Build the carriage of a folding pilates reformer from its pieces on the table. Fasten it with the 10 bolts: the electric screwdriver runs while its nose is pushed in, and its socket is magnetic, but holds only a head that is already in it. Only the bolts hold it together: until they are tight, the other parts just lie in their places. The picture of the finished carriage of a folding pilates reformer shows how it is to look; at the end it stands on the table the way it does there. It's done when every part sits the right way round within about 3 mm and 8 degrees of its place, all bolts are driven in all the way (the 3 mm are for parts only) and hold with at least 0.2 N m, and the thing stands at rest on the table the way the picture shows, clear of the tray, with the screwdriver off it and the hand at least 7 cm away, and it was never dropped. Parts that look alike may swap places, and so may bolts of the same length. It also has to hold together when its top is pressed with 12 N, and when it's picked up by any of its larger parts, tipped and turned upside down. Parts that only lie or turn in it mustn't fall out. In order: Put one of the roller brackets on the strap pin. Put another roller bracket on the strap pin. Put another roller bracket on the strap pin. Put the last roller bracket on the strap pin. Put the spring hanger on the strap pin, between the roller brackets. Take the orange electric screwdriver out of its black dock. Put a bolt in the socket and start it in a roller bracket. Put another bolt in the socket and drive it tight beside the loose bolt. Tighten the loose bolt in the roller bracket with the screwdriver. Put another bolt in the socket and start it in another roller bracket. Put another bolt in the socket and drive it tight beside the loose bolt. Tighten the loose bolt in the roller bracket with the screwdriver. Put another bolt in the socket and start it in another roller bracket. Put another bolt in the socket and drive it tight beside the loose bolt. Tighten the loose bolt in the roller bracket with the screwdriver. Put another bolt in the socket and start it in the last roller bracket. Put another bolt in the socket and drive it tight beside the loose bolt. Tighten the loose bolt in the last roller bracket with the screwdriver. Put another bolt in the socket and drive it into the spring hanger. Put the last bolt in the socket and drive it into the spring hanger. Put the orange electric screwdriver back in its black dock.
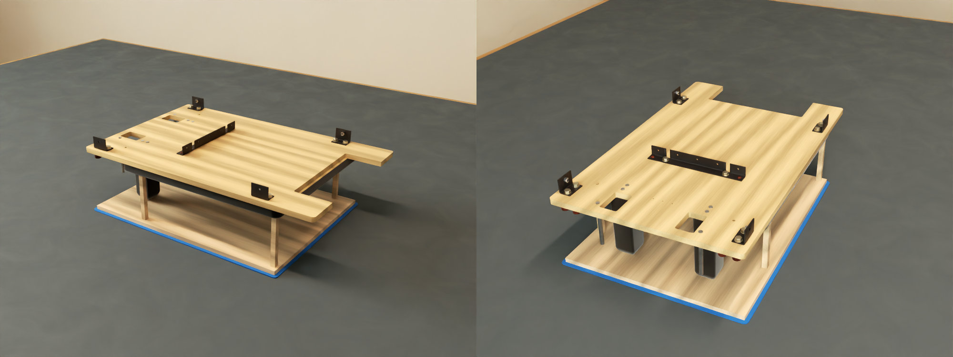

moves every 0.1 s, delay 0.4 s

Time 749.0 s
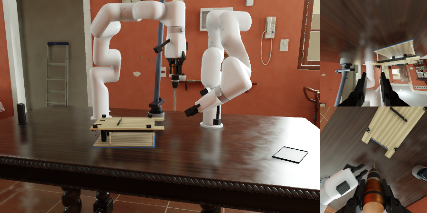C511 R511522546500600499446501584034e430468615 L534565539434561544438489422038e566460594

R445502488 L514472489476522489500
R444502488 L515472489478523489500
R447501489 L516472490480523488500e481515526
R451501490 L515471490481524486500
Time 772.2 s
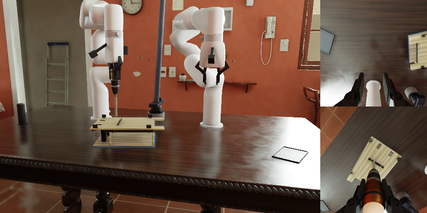C511 R447527539500600499447501585034e414459642 L552531527500600500403500523040e530477631

R451497525501503500500
R451496524500503500500
R451496523
R452495522500502501500
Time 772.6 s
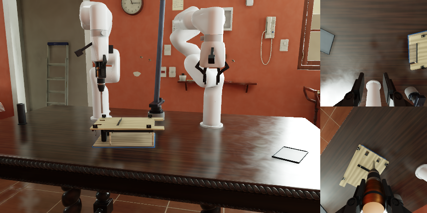C511 R428526549500600499450501586034e412461657 L552531527500600500403500523040e530477631

R450496523501503501500
R450495523500503500500
R452497523501502500500
R452497523501502500500
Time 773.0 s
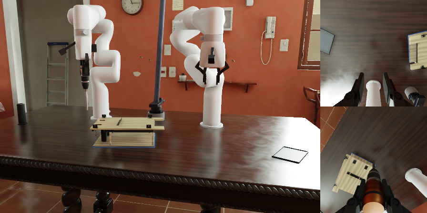C511 R408524559500600498452502588034e412463668 L552531527500600500403500523040e530477631

R450496524500503501500
R450495525500503501500
R452496525500502500500
R450496526500503500500
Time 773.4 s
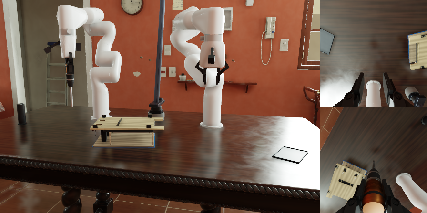C511 R388523569500600499456501590034e413466674 L552531527500600500403500523040e530477631

R453494524
R454495524500502501500
R452496524501503501500
R450496524500503500500
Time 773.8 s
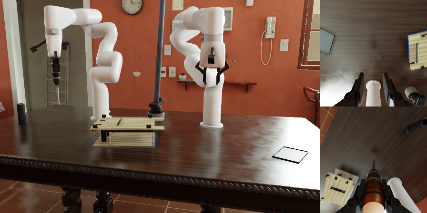C511 R367522581500600499459501591034e415467676 L552531527500600500403500523040e530477631

R448495524500502500500
R448494524500503500500
R453496521
R453496522500503501500
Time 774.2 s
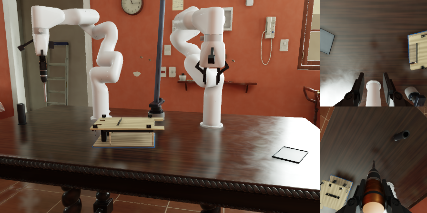C511 R347520591499600499463501593034e414466673 L552531527500600500403500523040e530477631

R455496522
R461496519500502501500
R468497515
R475502512500502501500
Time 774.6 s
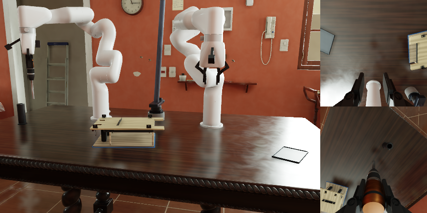C511 R327519601500600499465501594034e410463666 L552531527500600500403500523040e530477631

R482509509
R490514506
R497513502500500500500
R499508501
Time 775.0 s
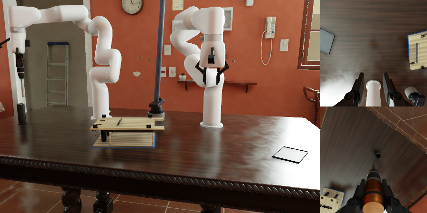C511 R311518609499600499468501595034e406461658 L552531527500600500403500523040e530477631

hold
hold
hold
hold
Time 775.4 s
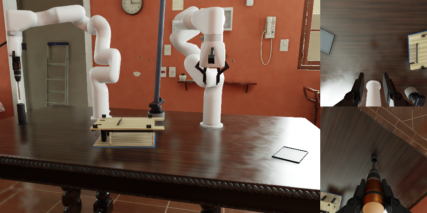C511 R308523611499600499469501595034e405461656 L552531527500600500403500523040e530477631

R501500500
R501506500
R500515500
R499524500
R499529500e497500500
R499529499
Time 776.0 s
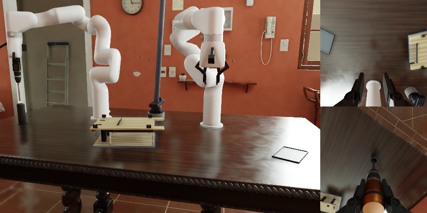C511 R308524611499600499469501595034e405461656 L552531527500600500403500523040e530477631

R500528500
R501526500
R501523501
R500520501
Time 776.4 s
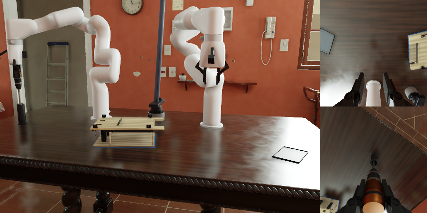C511 R307536611499600499469501595034e404461655 L552531527500600500403500523040e530477631

R500519501
R500516501
R500511500
R500506500
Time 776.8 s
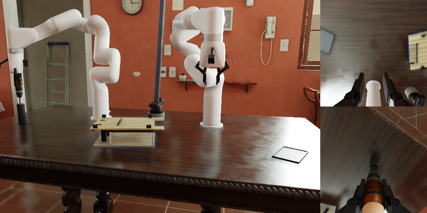C511 R307546611499600499469501595034e403460654 L552531527500600500403500523040e530477631

hold
hold
hold
hold
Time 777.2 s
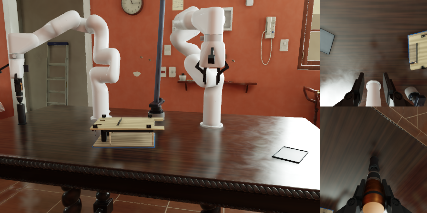C511 R308552612499600499469501595034e402460652 L552531527500600500403500523040e530477631

hold
R501500500
R501501500
R501502500
R500502500
R501503500
R501503500
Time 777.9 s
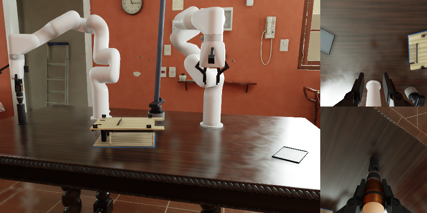C511 R308552612499600499469501595034e403460652 L552531527500600500403500523040e530477631

R501502500
R500502500
R501502500
R501502500
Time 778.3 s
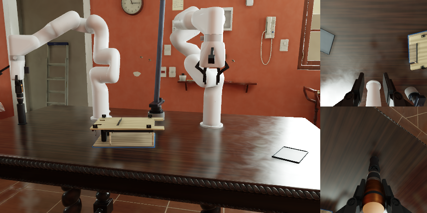C511 R308553612499600499469501595034e402460651 L552531527500600500403500523040e530477631

R501502500
R501503500
hold
R502502500
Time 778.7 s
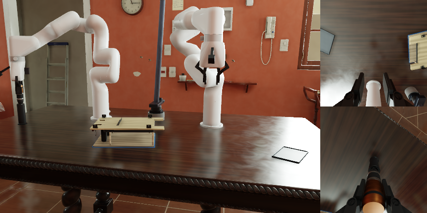C511 R308554612498600499469501595034e402460651 L552531527500600500403500523040e530477631

hold
hold
hold
hold
hold
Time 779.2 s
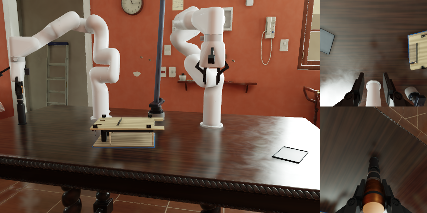C511 R308555612498600499469501595034e402460651 L552531527500600500403500523040e530477631

hold
Re502499493
R502502500500500499515
R502502500500500499508
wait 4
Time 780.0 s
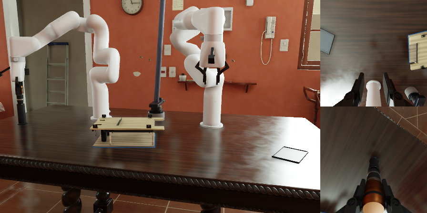C511 R308555612498600499470501595034e403460650 L552531527500600500403500523040e530477631

R500500500500500500516
hold
hold
hold
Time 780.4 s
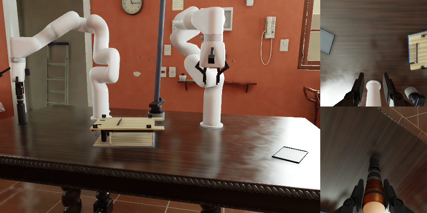C511 R308556612499600498469501595042e403460650 L552531527500600500403500523040e530477631

hold
hold
hold
hold
hold
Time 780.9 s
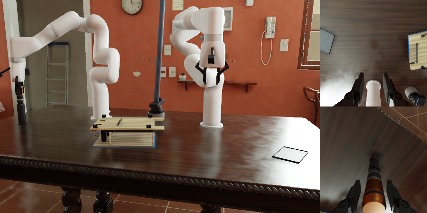C511 R308556612499600499469501595058e403460650 L552531527500600500403500523040e530477631

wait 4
R500495500
R500487501
R500476501
R501469500
R505465497501498500500
R509467495501497500500
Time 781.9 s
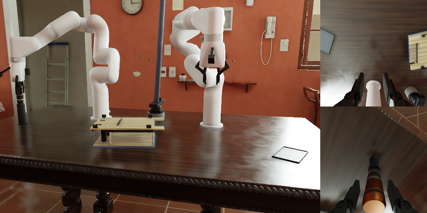C511 R308553612499600498469501595058e403460651 L552531527500600500403500523040e530477631

R517477491501494499500
R526486486500491499500
R537494481501487499500
R544496479501485500500
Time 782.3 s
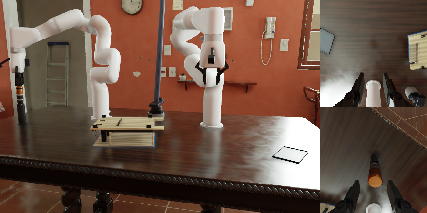C511 R310540611498600499467500594058e407461656 L552531527500600500403500523040e530477631

R547497476501484500500
R549497474501483499500
R549497472500483499500
R549498475500483499500
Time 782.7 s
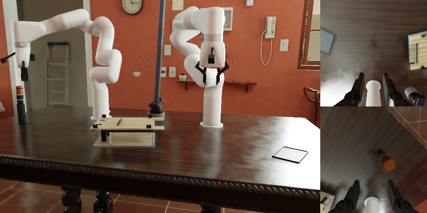C511 R324536604498600499452500588058e412462665 L552531527500600500403500523040e530477631

R549498474500483499500
R548497473501483499500
R548496473501483499500
R550495474500483499500
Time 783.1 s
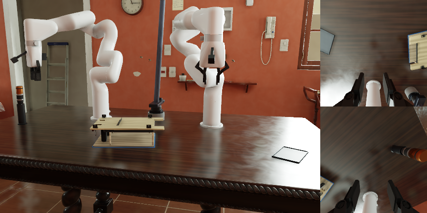C511 R344535592499600499432500573058e415465673 L552531527500600500403500523040e530477631

R549495476500484499500
R548496476500484499500
R543497478501484499500e489497495
R537497480500486499500
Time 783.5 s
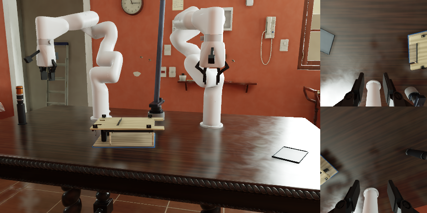C511 R364533581499600500416499554058e414466675 L552531527500600500403500523040e530477631

R531498483500488499500
R527499486500490499500
R521499489500493500500
R514499492500495500500
